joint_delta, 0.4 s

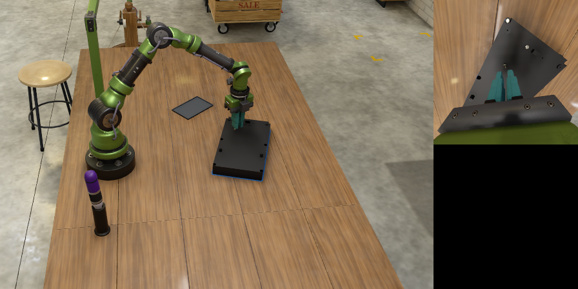R joints -27 37 -22 89 -146 -66 -95, 464 92 840, 0 0 -100, 92 40 0, 11. Camera 143 -1389 1902, 13 78 -61, 99 -14 3

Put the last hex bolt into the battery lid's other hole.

R501502501501501502497500
